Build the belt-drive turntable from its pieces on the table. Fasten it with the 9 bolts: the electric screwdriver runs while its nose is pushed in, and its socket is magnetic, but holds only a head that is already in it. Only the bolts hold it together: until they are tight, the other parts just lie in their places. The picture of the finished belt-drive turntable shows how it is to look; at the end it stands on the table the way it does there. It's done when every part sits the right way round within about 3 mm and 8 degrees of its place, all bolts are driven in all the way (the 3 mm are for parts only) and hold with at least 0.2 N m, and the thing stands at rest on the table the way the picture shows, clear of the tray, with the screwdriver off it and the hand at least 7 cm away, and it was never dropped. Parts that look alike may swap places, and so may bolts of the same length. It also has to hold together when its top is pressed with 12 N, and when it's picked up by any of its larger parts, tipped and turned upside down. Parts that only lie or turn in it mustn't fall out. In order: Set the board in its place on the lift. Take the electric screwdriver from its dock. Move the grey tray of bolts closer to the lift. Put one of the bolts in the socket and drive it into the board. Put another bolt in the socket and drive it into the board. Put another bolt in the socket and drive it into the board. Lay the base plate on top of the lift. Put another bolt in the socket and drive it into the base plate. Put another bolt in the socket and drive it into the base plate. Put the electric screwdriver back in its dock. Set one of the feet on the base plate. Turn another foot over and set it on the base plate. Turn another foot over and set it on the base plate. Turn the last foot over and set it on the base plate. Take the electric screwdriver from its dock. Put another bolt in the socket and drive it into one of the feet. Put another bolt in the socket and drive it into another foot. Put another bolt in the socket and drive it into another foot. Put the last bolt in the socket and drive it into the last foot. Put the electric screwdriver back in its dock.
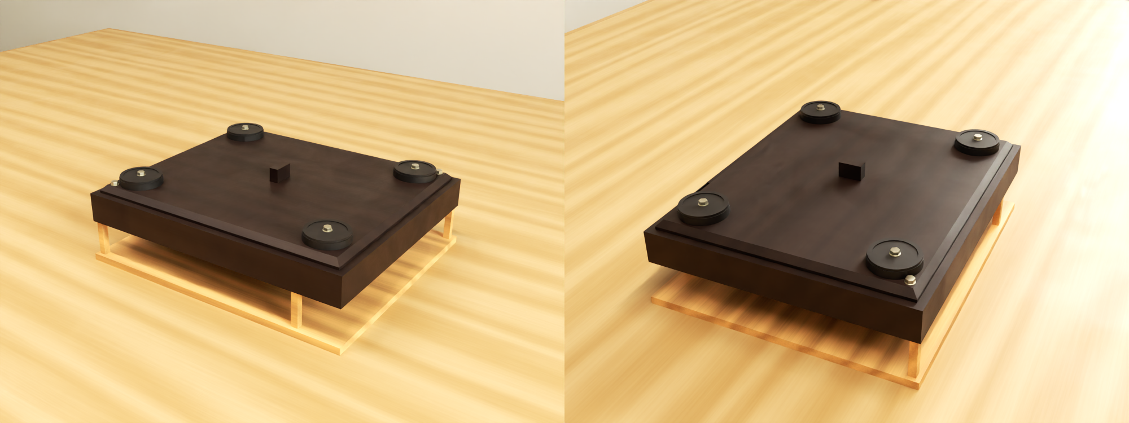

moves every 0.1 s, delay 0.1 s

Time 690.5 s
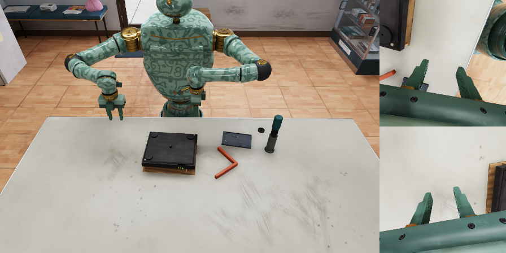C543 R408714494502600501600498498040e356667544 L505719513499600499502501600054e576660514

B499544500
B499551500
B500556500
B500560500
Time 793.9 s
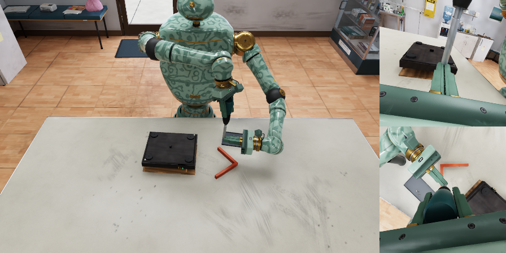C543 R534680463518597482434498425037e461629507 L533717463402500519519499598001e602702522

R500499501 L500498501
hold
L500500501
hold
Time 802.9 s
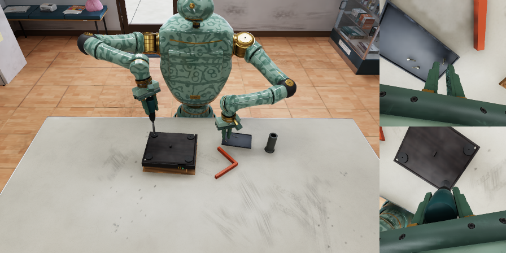C543 R453694484516597480424499435037e383636532 L541742491501600500403501475015e609683514

hold
hold
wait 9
R500499501
R500501501
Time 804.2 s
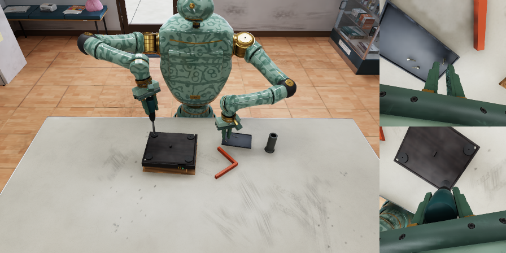C543 R453694484516597480424499435037e383636532 L541743491501600500403501475015e609683514

R500503501
R500505500
R500505500
hold
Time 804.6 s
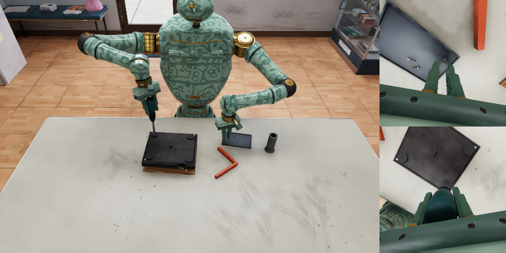C543 R453695484516597479424498435037e383636532 L541742491501600499403501475015e609683514

hold
hold
hold
Re499507498
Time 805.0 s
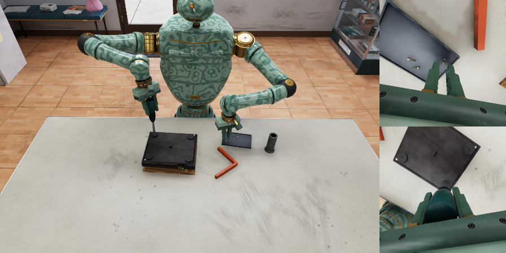C543 R453695484515597480424499435037e383636532 L541742491501600500403501475015e609683514

R500504500
hold
hold
R500503500
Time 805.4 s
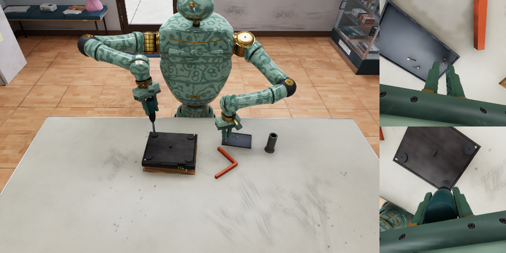C543 R453695484516597480424498435037e383638531 L541742491501600499403501475015e609683514

R500504501
hold
hold
R500504500
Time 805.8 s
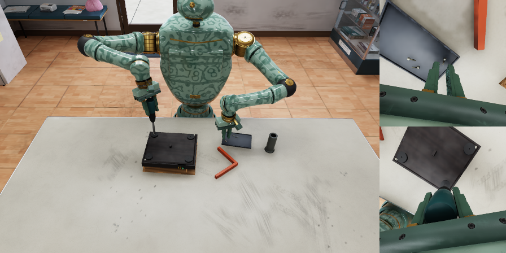C543 R453695484516597479424498435037e383638531 L541742491501600499403501475015e609683514

hold
hold
hold
R500504500
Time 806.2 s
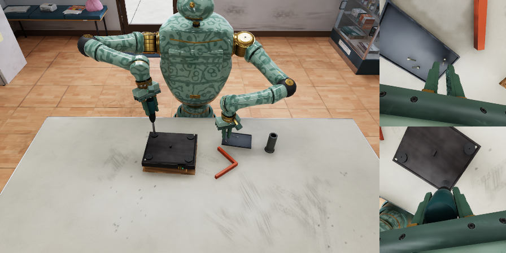C543 R453696484516597479424498435037e383638531 L541742491501600499403501475015e609683514

hold
hold
R500504500
hold
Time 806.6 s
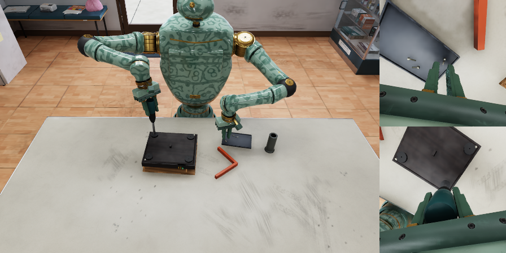C543 R453696484516597480424499435037e383638531 L541742491501600499403501475015e609683514

R500504500
hold
R500504500
hold
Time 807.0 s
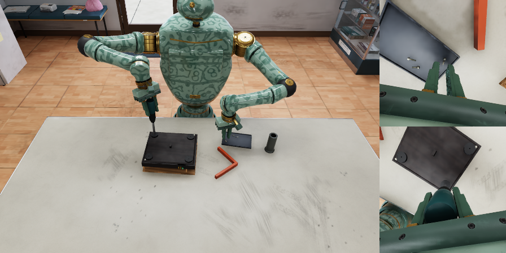C543 R453696484516597480424499435037e383638531 L541742491501600499403501475015e609683514

R500505500
hold
hold
hold
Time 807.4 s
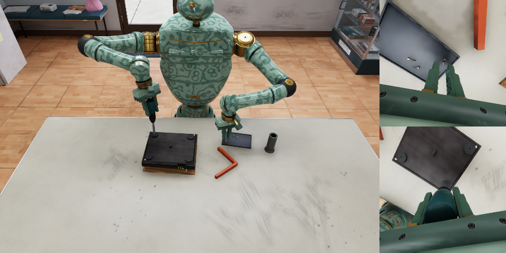C543 R453696484515597480424498435037e383638531 L541742491501600499403501475015e609683514

hold
hold
hold
hold
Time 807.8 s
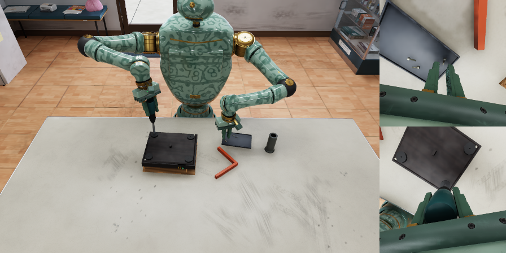C543 R453696484515597480424499435037e383638531 L541742491501600499403501475015e609683514

hold
hold
R500504501
hold
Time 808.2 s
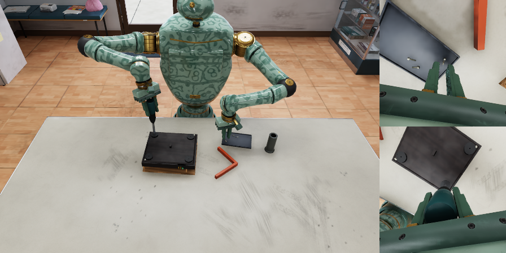C543 R453696484515597480424499435037e383638531 L541742491501600499403501475015e609683514

R500505500
hold
hold
hold
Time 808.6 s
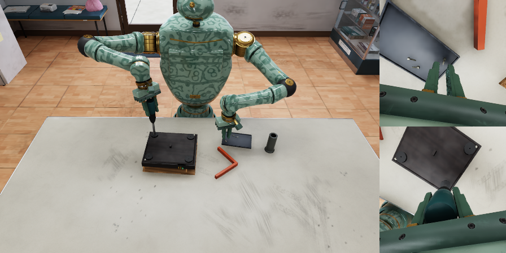C543 R453696484515597479424498435037e383639531 L541742491501600499403501475015e609683514

hold
hold
hold
hold
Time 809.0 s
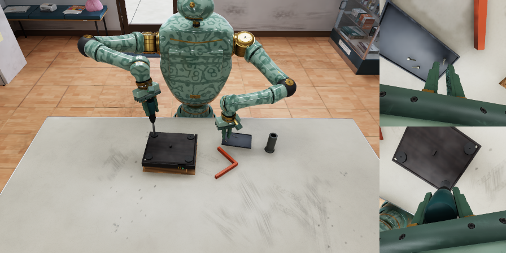C543 R453696484515597480424498435037e383639531 L541742491501600499403501475015e609683514

hold
hold
hold
hold
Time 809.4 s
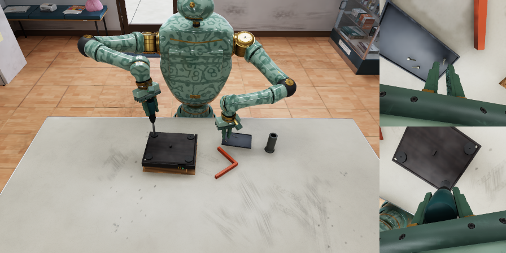C543 R453696484515597480424498435037e383639531 L541742491501600499403501475015e609683514

hold
hold
hold
hold
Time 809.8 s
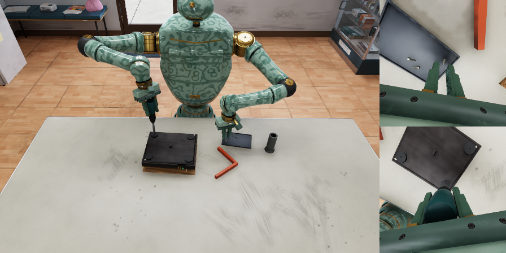C543 R453696484515597480424498435037e383639531 L541742491501600499403501475015e609683514

hold
hold
hold
hold
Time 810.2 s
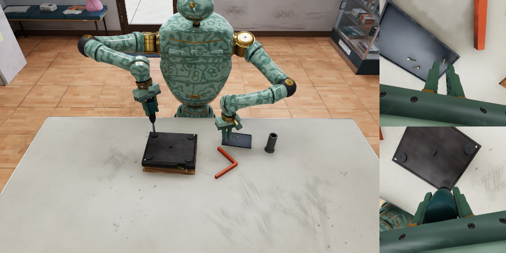C543 R453696484515597480424498435037e383639531 L541742491501600499403501475015e609683514

hold
hold
hold
hold
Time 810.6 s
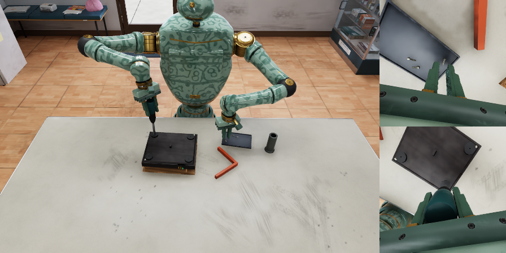C543 R453696484515597479424498435037e383639531 L541742491501600499403501475015e609683514

hold
hold
hold
hold
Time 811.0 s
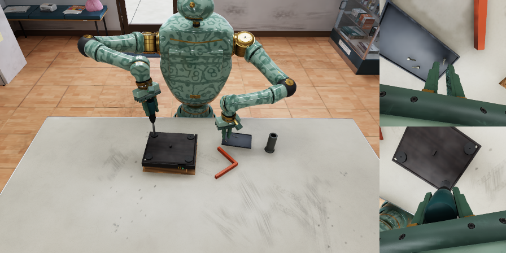C543 R453696484515597479424498435037e383639531 L541742491501600499403501475015e609683514

hold
hold
hold
hold
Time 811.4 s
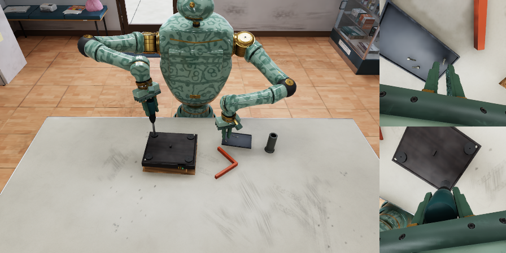C543 R453696484515597479424498435037e383639531 L541742491501600499403501475015e609683514

hold
hold
hold
hold
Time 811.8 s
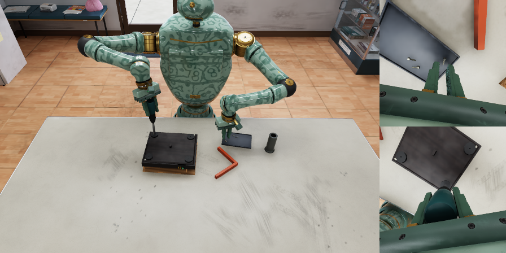C543 R453696484515597479424498435037e383639531 L541742491501600499403501475015e609683514

hold
hold
hold
hold
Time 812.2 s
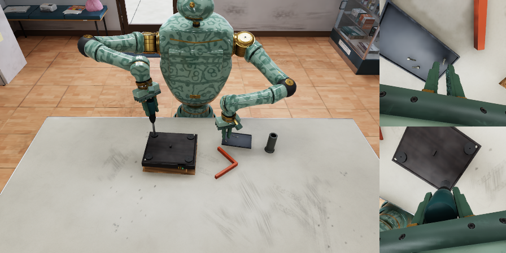C543 R453696484515597479424498435037e383639531 L541742491501600499403501475015e609683514

hold
hold
hold
hold
